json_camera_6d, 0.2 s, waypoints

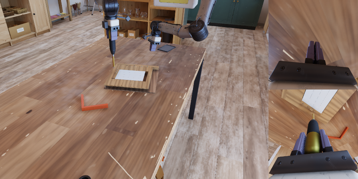R -128 -302 1240, 1 86 51, 54 42 -72, 36. L 137 -300 1616, -15 88 44, -43 -46 78, 2. Base. Camera 650, 0 -86 -51
{"right": {"position": [-0.128, -0.302, 1.240], "rotation": [0.838, -0.288, 0.463, 0.545, 0.424, -0.723], "gripper": 0.036}, "left": {"position": [0.137, -0.300, 1.616], "rotation": [-0.893, 0.075, -0.445, -0.426, -0.462, 0.778], "gripper": 0.002}, "base": [0.000, 0.000, 0.000]}

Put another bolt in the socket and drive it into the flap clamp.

{"right": {"position": [-0.128, -0.303, 1.237], "rotation": [0.838, -0.287, 0.464, 0.545, 0.423, -0.724], "gripper": 0.000}, "left": {"position": [0.136, -0.300, 1.614], "rotation": [-0.893, 0.073, -0.445, -0.426, -0.460, 0.779], "gripper": 0.004}, "base": [0.000, 0.000, 0.000]}
